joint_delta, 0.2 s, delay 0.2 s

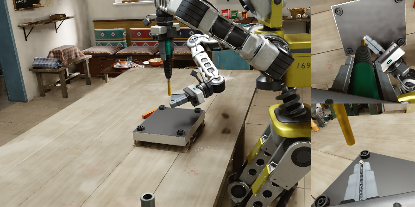R joints 82 25 -125 131 -17 -84 -68, 408 -6 151, 87 41 -28, 42 -91 -1, 2. L joints 125 11 -101 82 -56 93 30, 419 3 357, 0 1 -100, -61 -79 -1, 31. Torso joints 385. Base. Camera 217 1303 647, 19 -92 -34, -98 -17 -7

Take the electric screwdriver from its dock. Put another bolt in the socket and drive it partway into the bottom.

R500500500500499500500498 L482501491525483468515469 B500500500
